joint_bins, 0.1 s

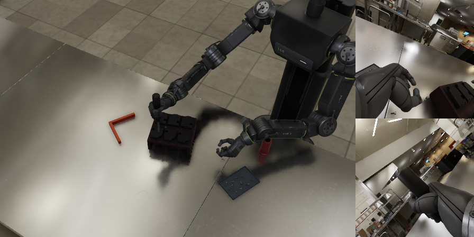R joints 49 19 -30 58 -15 0 135, 786 -177 274, 64 76 7, 75 -65 13, 0, tips 30 54 86, 16 30 60, 5 28 60, -7 25 57, -18 24 55. L joints 28 12 -32 89 19 -48 89, 631 11 105, 30 -83 -47, -87 -45 22, 2, tips 14 -29 90, 15 -50 92, 5 -36 62, -8 -34 55, -18 -33 50. Torso joints 698. Base. Camera 1361 515 1326, -45 -46 -76, -71 71 0

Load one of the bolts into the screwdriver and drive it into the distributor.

123 142 125 144 135 123 132 0 128 128 128 128 128 128 128 128 128 128 128 128 128 128 128 128 128 128 128 128 128 128 6 128 128 128 128 128 128 128 128 128 128 128 128 128 128 128 128 128 128 128
